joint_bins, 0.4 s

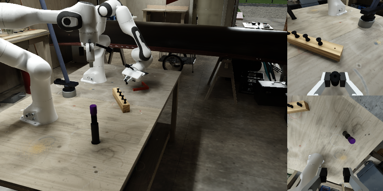R joints 54 -54 -44 139 -35 86 -182, 423 -402 1162, 0 0 -100, 48 -88 0, 31. L joints 31 19 -24 143 62 75 13, 388 190 860, -44 -74 -51, -85 53 -3, 17. Camera 1007 -1458 1511, -26 88 -40, 96 29 2

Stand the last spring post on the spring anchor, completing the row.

128 128 128 128 128 128 128 99 128 141 149 128 152 156 124 0
